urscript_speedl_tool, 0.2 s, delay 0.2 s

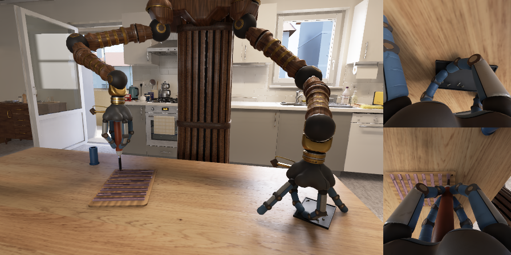R -324 269 931, -3 100 -5, 69 5 72, 22, tips 0 -20 179, 21 1 178, 0 22 178, -21 1 178. L 358 405 618, -6 100 -1, -15 0 99, 4, tips 0 12 162, 145 0 158, 0 -13 163, -145 0 159. Base. Camera 408, 0 20 98, 100 -1 0

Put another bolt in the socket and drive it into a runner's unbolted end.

speedl(in_tool([0.001, 0.000, 0.002, 0.00, 0.00, 0.00]), a=5) # right
rq_move(245) # right
set_thumb([0.000, 0.000, 0.000]) # right
set_index([0.000, 0.000, 0.000]) # right
set_middle([0.000, 0.000, 0.000]) # right
set_ring([0.000, 0.000, 0.000]) # right
speedl(in_tool([0.002, -0.001, 0.000, -0.01, 0.02, 0.00]), a=5) # left
rq_move(255) # left
set_thumb([0.000, -0.005, -0.005]) # left
set_index([-0.005, 0.000, 0.004]) # left
set_middle([0.000, 0.007, -0.005]) # left
set_ring([0.008, 0.000, 0.005]) # left
set_base([0.000, 0.000, 0.00])
